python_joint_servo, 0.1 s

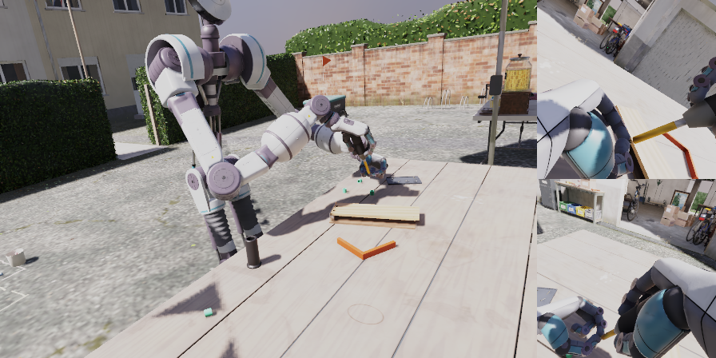R joints 39 11 -54 113 12 -80 60, 556 209 992, 2 37 -93, 98 17 8, 25, tips 21 35 153, 33 80 154, 8 82 153. L joints 2 46 -15 97 114 -28 -1, 572 257 871, 11 -92 -37, -99 -12 1, 0, tips 23 -52 133, 28 -65 136, 9 -55 84. Torso joints 569. Base. Camera 1133 -1066 1352, -61 73 -31, 78 61 -11
right.servo_j([0.678, 0.191, -0.947, 1.974, 0.218, -1.391, 1.052])
right.gripper.move(0.025)
right.move_thumb(0.021, 0.035, 0.153)
right.move_index(0.033, 0.080, 0.154)
right.move_middle(0.008, 0.082, 0.153)
left.servo_j([0.039, 0.803, -0.264, 1.696, 1.989, -0.496, -0.015])
left.gripper.move(0.000)
left.move_thumb(0.023, -0.052, 0.133)
left.move_index(0.028, -0.065, 0.136)
left.move_middle(0.009, -0.055, 0.084)
torso.move(0.569)
base.move(0.000, 0.000, 0.000)

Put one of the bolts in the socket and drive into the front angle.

right.servo_j([0.678, 0.191, -0.948, 1.971, 0.217, -1.389, 1.052])
right.gripper.move(0.011)
right.move_thumb(0.023, 0.062, 0.144)
right.move_index(0.031, 0.069, 0.150)
right.move_middle(0.008, 0.070, 0.149)
left.servo_j([0.039, 0.802, -0.264, 1.696, 1.989, -0.496, -0.015])
left.move_thumb(0.023, -0.054, 0.132)
left.move_index(0.028, -0.062, 0.134)
left.move_middle(0.009, -0.055, 0.085)
